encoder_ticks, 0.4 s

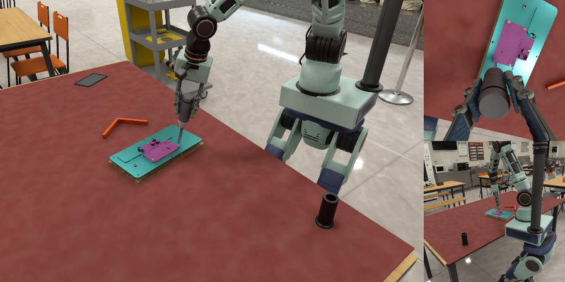R joints -11 24 -43 114 6 39 115, 425 -253 191, 3 -25 -97, 53 -82 23, 36. Torso joints 331. Base. Camera 1048 390 671, -63 -54 -56, -65 76 -1
1929,2322,1560,3347,2120,2494,3356,36,331,0,0,2048

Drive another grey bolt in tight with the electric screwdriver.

1926,2329,1562,3357,2122,2472,3360,20,331,0,0,2048
